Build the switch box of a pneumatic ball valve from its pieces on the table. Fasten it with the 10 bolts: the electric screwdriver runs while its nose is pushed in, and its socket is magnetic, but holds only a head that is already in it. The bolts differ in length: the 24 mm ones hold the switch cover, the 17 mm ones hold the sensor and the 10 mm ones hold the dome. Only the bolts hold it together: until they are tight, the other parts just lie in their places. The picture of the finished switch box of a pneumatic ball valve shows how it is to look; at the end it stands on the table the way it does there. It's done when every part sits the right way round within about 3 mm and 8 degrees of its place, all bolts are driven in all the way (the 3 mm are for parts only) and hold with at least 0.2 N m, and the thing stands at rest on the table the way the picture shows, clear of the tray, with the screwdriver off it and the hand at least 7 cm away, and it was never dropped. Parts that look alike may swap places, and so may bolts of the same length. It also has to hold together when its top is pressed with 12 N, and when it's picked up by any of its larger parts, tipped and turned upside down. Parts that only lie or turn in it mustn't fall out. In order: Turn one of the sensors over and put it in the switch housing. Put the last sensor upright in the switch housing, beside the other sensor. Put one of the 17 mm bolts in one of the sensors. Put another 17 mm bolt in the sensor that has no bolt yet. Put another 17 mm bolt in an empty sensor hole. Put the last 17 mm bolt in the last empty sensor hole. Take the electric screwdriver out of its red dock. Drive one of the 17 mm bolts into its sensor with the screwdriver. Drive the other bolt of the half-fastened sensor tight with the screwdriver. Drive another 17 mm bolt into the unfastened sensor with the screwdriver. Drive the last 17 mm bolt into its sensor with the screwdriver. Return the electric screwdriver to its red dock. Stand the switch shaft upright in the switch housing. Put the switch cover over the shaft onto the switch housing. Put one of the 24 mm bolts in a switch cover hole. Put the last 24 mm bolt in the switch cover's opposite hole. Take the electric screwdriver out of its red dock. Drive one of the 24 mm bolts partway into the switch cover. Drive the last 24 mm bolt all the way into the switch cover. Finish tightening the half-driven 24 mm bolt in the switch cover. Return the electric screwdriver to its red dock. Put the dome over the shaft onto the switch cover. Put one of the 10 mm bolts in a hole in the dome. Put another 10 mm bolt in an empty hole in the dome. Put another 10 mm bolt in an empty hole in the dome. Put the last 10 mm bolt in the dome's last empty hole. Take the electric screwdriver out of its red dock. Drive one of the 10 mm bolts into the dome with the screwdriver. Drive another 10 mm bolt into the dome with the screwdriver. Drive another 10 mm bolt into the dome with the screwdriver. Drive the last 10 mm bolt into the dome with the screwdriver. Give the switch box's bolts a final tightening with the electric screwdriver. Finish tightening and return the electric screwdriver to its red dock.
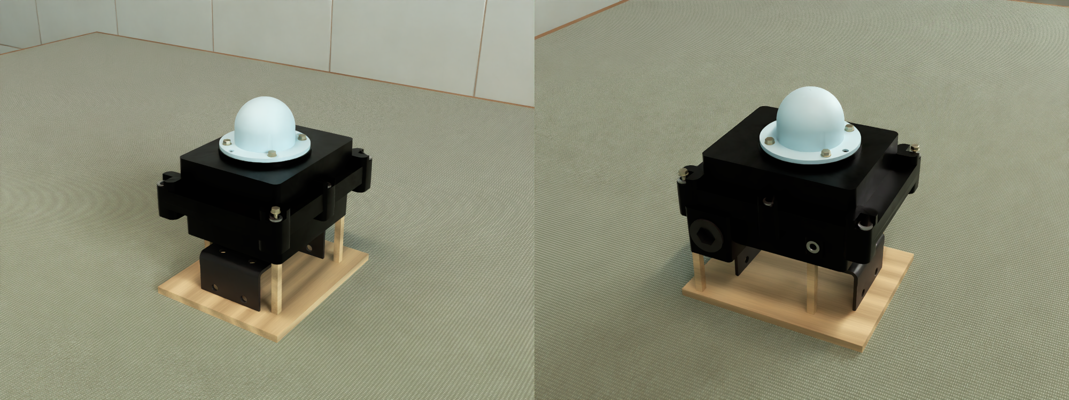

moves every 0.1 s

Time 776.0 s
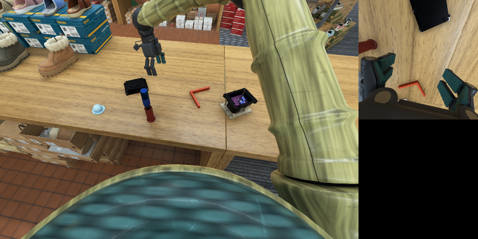C553 R465621430515599495529501596105e535516355

R449503511502475507500
R448501511501475507500
R449501511501475507500
R450505510500475507500e474534505
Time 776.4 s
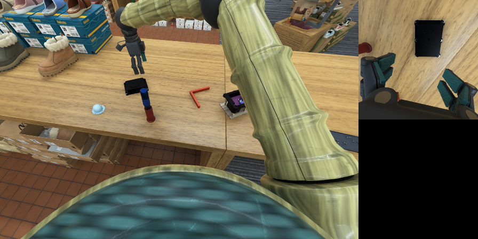C553 R445622434508600499496501600105e523527357

R453511509500477506500
R469525507500485504500
R488536504500494502500
R499535502
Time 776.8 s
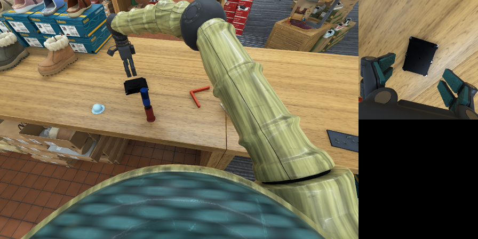C553 R429631437501600499468501595105e514542359

R501526501501500501500
R500513500
hold
hold
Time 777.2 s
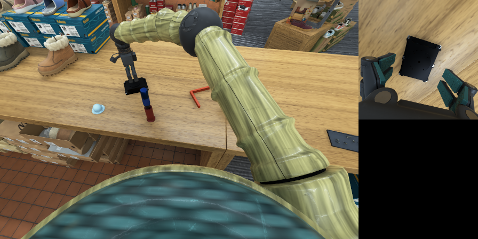C553 R429638438500600500467500595105e513545359

hold
hold
hold
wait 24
R500501500
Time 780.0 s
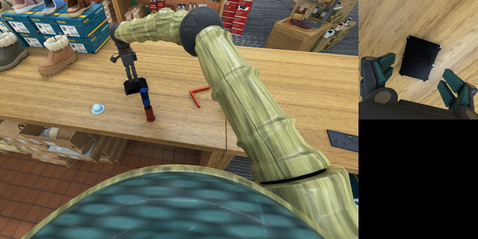C553 R429638438500600500468500595105e513545359

R500510501e501509503
R500521501
R500529501
R499530500
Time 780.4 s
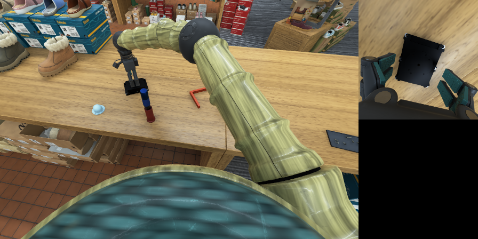C553 R429648438500600500468500595105e513551360

R499526500
R500520500
R500511500
hold
